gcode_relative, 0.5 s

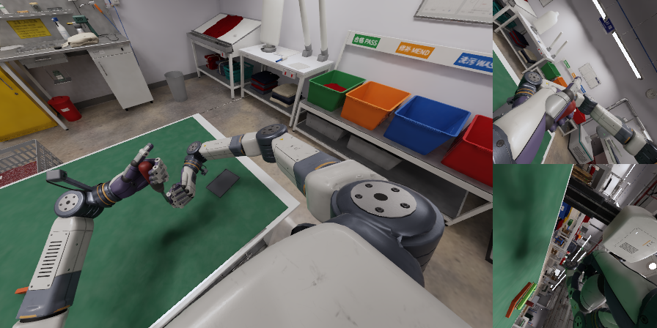R 499 -11 154, 0 98 -20, -100 -1 -1, 0, tips 17 41 107, 20 51 108, 7 44 67, -10 42 59, -22 40 54. L 455 -50 335, -75 -64 15, -65 76 -2, 0, tips 67 -95 78, 21 -43 85, 5 -38 79, -11 -34 74, -30 -50 79. Base. Head -39 48. Camera 111 -50 673, 52 -42 -75, -63 -78 0

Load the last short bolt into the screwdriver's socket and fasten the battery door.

T1 G91 G1 X-0.6 Y-1.0 Z-0.3 A-0.1 B-0.1 C-4.2 S0.0
T1 M100 (thumb) 0.5 0.5 0.3
T1 M100 (index) -0.2 0.1 -0.4
T1 M100 (middle) 0.0 1.0 -2.4
T1 M100 (ring) -0.1 0.9 -2.4
T1 M100 (little) -0.5 0.7 -1.0
T2 M100 (middle) 0.2 0.8 -1.0
T2 M100 (ring) 0.0 0.6 -1.0
